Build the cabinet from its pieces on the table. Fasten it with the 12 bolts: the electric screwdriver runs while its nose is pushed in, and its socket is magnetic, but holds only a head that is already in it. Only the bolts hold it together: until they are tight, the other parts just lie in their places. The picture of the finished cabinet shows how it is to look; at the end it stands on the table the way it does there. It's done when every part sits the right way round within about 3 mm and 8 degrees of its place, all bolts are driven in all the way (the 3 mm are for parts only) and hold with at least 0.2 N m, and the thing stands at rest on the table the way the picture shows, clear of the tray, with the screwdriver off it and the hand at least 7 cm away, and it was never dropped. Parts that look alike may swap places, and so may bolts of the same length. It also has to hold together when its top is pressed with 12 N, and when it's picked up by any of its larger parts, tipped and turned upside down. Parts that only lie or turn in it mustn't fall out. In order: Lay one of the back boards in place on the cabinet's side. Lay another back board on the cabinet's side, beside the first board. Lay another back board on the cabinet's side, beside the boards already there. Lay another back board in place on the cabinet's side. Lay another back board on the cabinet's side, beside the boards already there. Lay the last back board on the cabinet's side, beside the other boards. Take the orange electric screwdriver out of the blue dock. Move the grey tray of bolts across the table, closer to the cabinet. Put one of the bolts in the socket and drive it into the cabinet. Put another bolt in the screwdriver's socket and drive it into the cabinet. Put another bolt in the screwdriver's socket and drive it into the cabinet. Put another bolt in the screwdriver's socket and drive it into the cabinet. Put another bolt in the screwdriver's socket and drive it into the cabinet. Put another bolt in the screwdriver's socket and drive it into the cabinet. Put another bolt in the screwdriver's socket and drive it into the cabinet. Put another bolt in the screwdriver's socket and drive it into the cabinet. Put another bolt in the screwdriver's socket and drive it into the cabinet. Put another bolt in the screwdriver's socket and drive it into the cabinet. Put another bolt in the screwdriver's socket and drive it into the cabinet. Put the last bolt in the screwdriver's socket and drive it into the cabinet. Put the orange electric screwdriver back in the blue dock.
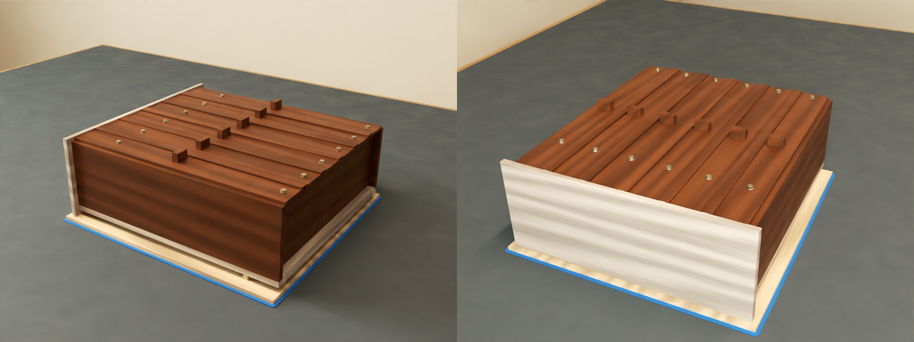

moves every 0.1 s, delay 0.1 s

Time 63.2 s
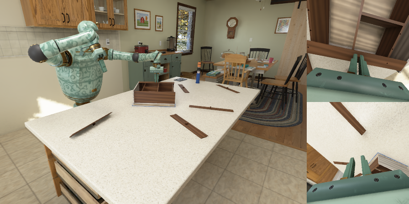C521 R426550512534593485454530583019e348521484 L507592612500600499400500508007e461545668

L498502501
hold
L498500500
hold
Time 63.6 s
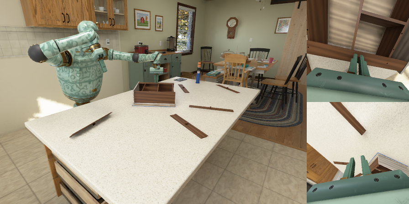C521 R426550512534593485454530583019e348521484 L506593613500600499400500508007e461546669

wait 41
L499500499
hold
L499500499500499500500
hold
hold
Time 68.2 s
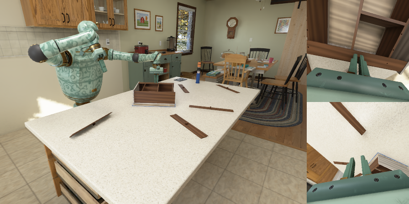C521 R426550512534593485454530583019e348521484 L506593612500600500400500507007e461546668

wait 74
L499500500500500500514
hold
hold
hold
hold
hold
L500499500
hold
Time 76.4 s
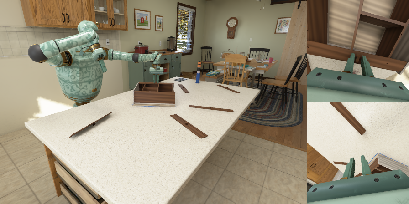C521 R426550512534593485454530583019e348521484 L506593612500600500400500507021e461546668

R499500500499498500500 L500498500
R499502499498494502500 L500496500
R498505496496487504513 L499490501
R498509494493478505500 L499482501
